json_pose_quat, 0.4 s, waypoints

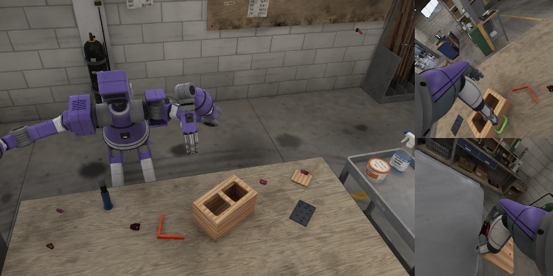R 292 -791 198, 3 -3 -100, -26 -97 2, 22, tips 17 21 106, 17 73 108, 6 45 66, -10 42 59. L 463 281 480, 0 1 -100, -100 0 0, 96, tips 15 12 123, 21 -106 124, 4 -106 125, -13 -107 122. Base. Camera 1490 89 1386, -74 20 -64, 24 97 3
{"right": {"position": [0.292, -0.791, 0.198], "rotation": [0.013, 0.991, -0.129, 0.016], "gripper": 0.022, "thumb": [0.017, 0.021, 0.106], "index": [0.017, 0.073, 0.108], "middle": [0.006, 0.045, 0.066], "ring": [-0.010, 0.042, 0.059]}, "left": {"position": [0.463, 0.281, 0.480], "rotation": [0.004, -0.707, 0.707, 0.003], "gripper": 0.096, "thumb": [0.015, 0.012, 0.123], "index": [0.021, -0.106, 0.124], "middle": [0.004, -0.106, 0.125], "ring": [-0.013, -0.107, 0.122]}, "base": [0.000, 0.000, 0.000]}

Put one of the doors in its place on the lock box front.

{"right": {"position": [0.291, -0.790, 0.199], "rotation": [0.013, 0.991, -0.129, 0.015], "gripper": 0.008, "thumb": [0.017, 0.025, 0.106], "index": [0.017, 0.069, 0.107]}, "left": {"position": [0.462, 0.281, 0.480]}, "base": [0.004, 0.026, 0.024]}
